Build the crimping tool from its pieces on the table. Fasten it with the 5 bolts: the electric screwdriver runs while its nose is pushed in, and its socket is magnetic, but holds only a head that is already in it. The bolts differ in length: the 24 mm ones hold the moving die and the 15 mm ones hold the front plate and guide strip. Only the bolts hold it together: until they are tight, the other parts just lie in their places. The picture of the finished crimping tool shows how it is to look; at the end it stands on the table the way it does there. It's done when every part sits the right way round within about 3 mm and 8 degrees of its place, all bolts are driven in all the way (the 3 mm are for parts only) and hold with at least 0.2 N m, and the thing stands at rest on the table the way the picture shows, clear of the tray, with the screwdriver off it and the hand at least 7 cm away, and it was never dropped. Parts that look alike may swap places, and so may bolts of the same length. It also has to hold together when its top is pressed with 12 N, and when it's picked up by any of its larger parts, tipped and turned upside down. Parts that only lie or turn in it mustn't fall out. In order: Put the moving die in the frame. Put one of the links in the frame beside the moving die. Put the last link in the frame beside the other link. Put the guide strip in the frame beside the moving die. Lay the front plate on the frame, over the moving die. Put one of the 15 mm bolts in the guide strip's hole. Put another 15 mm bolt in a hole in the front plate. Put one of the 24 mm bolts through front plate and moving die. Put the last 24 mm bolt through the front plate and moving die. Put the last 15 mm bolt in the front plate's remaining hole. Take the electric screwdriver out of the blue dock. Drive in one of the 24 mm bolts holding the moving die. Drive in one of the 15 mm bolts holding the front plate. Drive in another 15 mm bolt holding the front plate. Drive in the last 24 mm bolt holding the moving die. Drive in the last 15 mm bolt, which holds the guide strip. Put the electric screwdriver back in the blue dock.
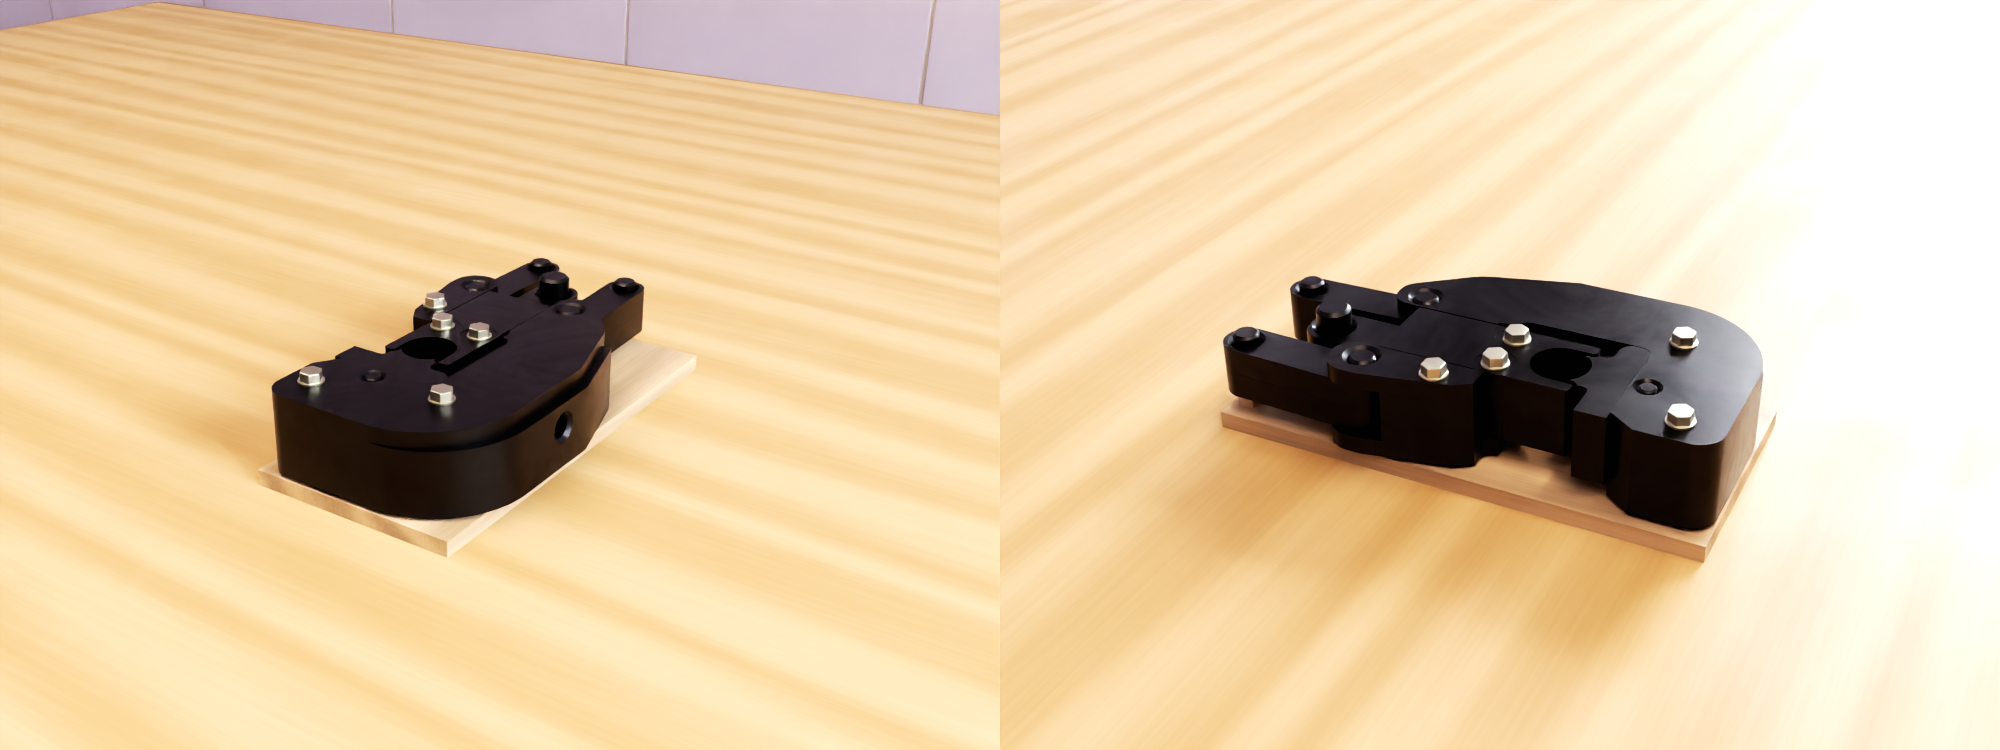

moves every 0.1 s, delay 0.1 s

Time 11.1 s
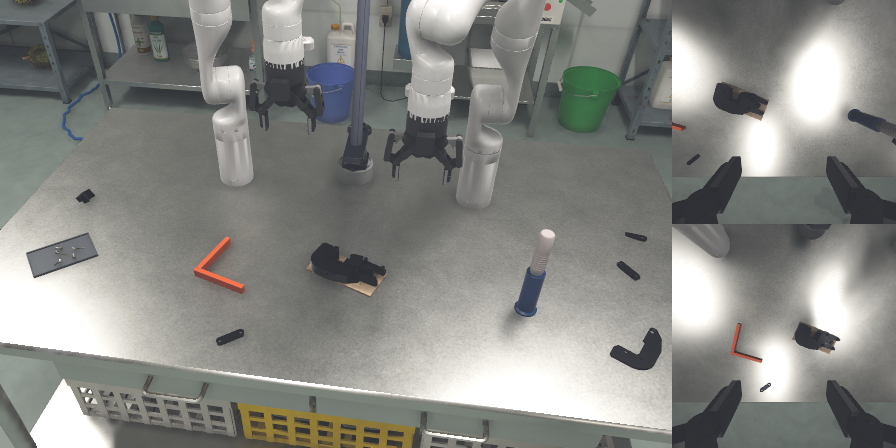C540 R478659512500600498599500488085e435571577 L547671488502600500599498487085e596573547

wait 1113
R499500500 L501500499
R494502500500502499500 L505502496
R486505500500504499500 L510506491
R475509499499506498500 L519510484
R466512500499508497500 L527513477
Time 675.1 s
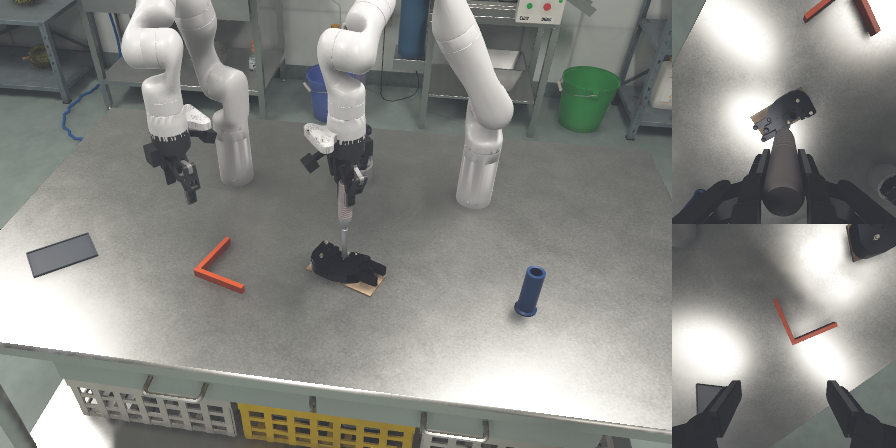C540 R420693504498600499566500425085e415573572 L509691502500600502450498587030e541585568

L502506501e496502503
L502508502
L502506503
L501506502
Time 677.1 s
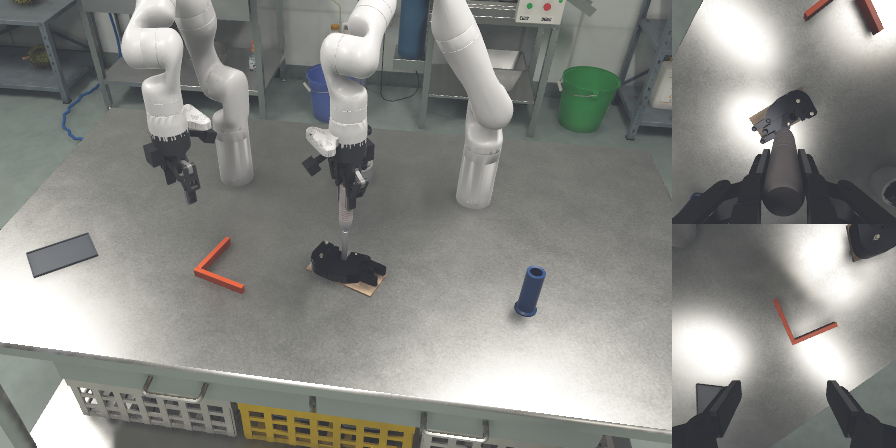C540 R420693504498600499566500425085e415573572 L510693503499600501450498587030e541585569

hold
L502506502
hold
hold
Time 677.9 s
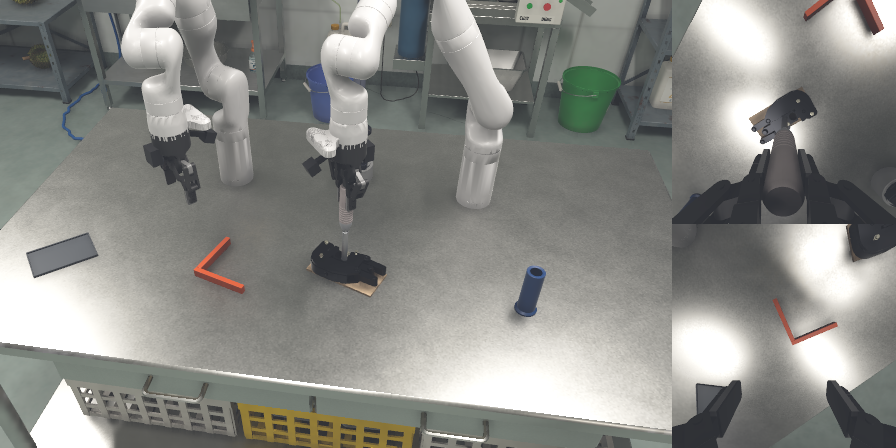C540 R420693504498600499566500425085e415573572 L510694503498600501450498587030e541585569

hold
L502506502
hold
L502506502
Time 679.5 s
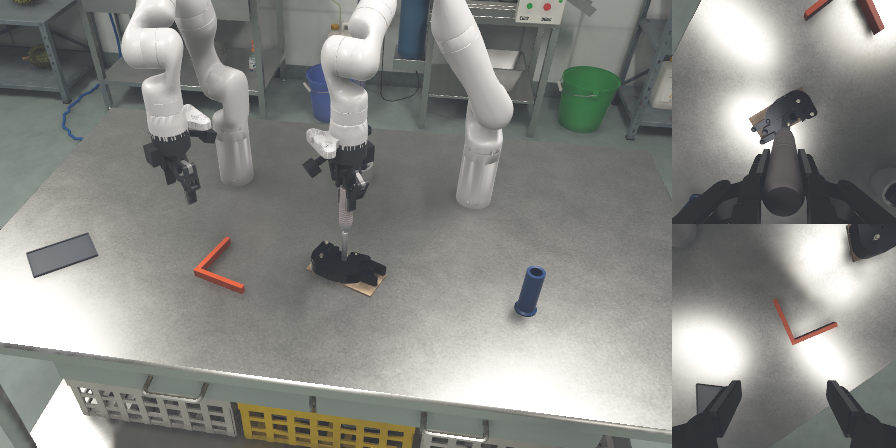C540 R420693504498600499566500425085e415573572 L510694503499600501450498587030e541585569

hold
hold
hold
hold
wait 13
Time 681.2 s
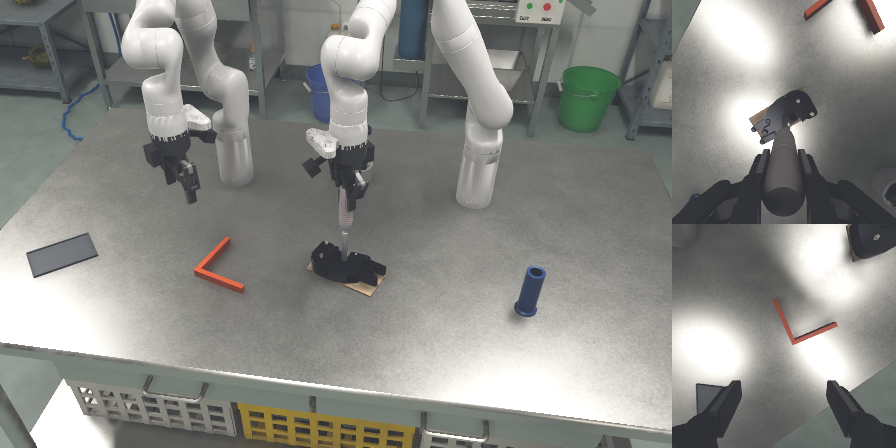C540 R420693504498600499566500425085e415573572 L510694503499600501450498587030e541585569

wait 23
L502505502
L501504501
L500501501
L499499500
L499495499
L499491498
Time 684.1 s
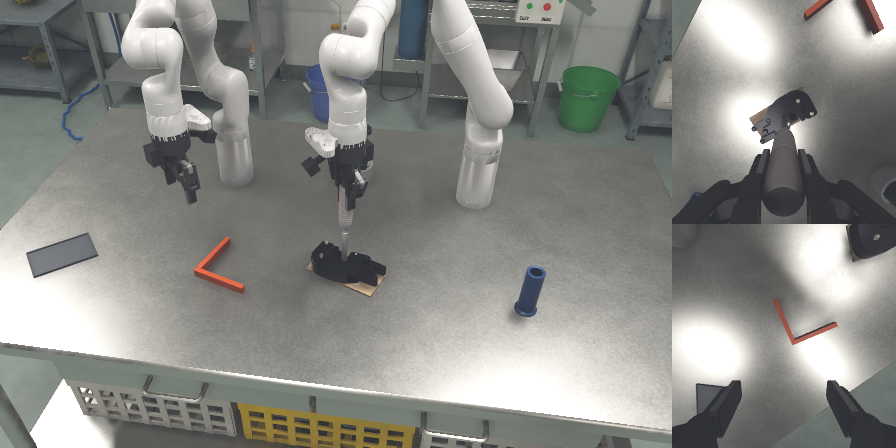C540 R420693504498600499566500425085e415573572 L510693502500600502451498587030e540585568

L497485499
L493480500
L488482502
L482484503
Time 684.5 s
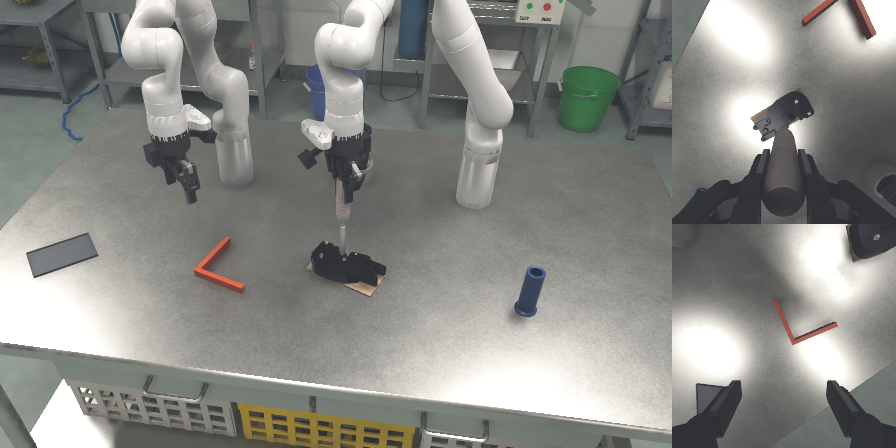C540 R420693504498600499566500425085e415573572 L507687502500600502450498587030e541584569

L478487504
L477490505e488508502
L481493503
L486495502
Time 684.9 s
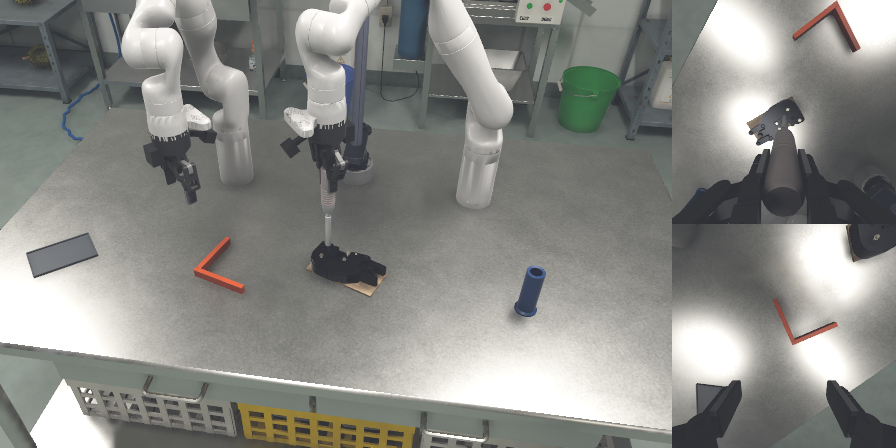C540 R420693504498600499566500425085e415573572 L498682504500600502451498587030e537587569

L492497500
hold
hold
hold
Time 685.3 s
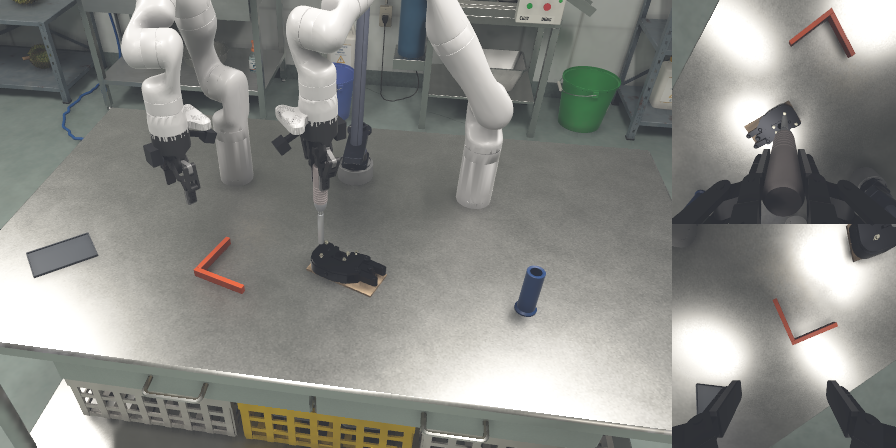C540 R420693504498600499566500425085e415573572 L496682504500600502451498587030e536588569

hold
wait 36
L500502500
L500505499
L500510499
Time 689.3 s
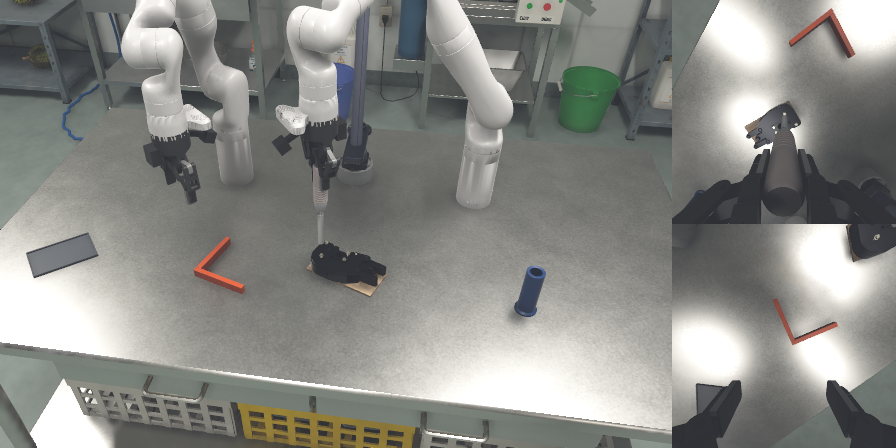C540 R420693504498600499566500425085e415573572 L496682504500600502451498587030e536588569

L500513499
L500514500
L500513500
L500509500
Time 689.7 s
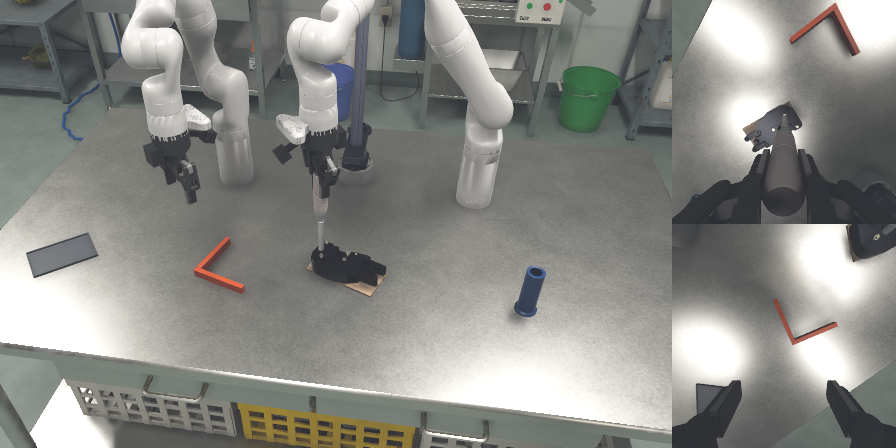C540 R420693504498600499566500425085e415573572 L496688504500600502451498587030e535589568

L501507500
L500504500
L500504501
L500503501
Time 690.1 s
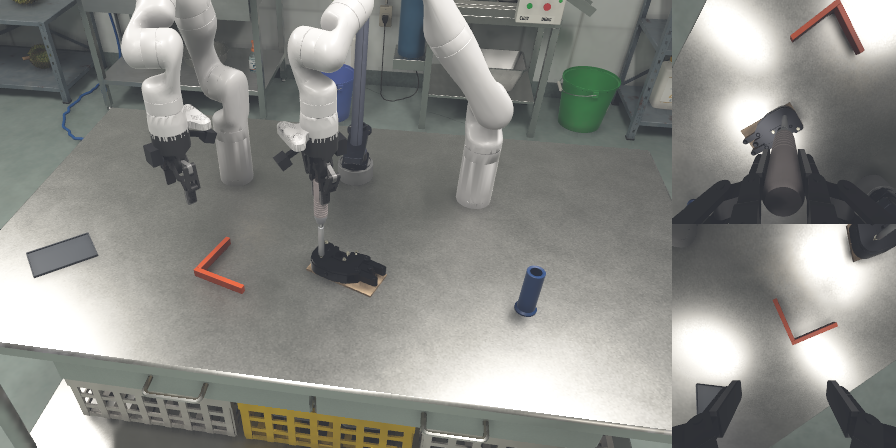C540 R420693504498600499566500425085e415573572 L496691504500600502451498587030e534589568

L501506502
L502507502
L502508503
hold
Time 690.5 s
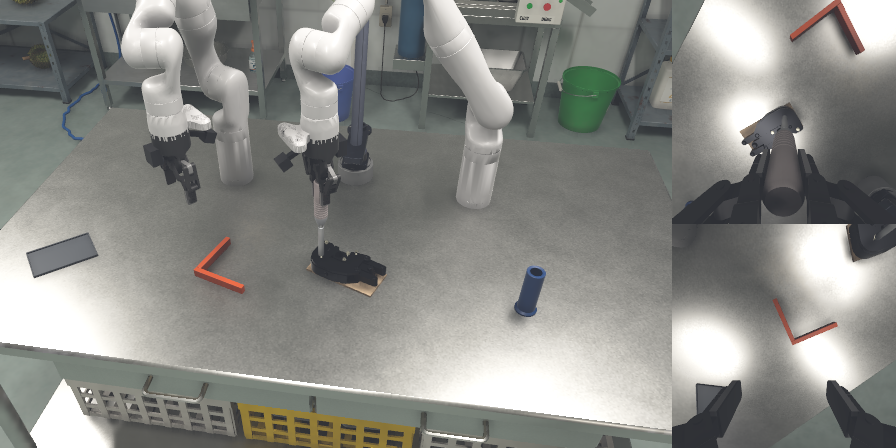C540 R420693504498600499566500425085e415573572 L496692504499600502450498587030e535589568

L501507502
hold
L500507502
hold
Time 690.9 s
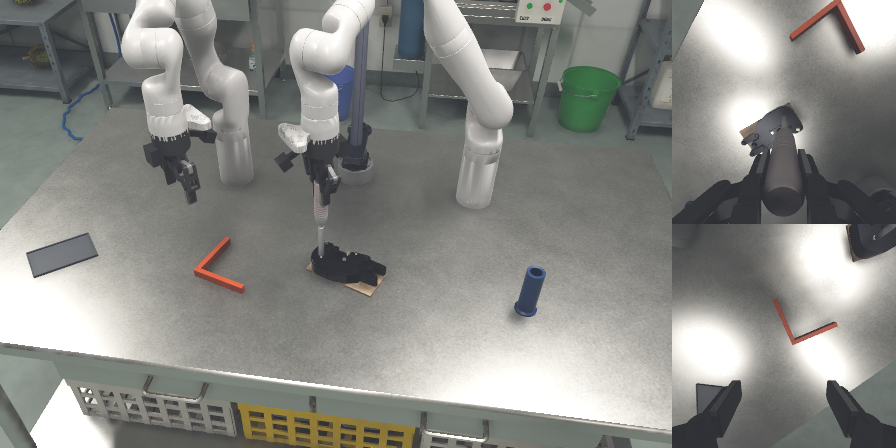C540 R420693504498600499566500425085e415573572 L496692504500600502450498587030e534589569

hold
L501506501
hold
hold
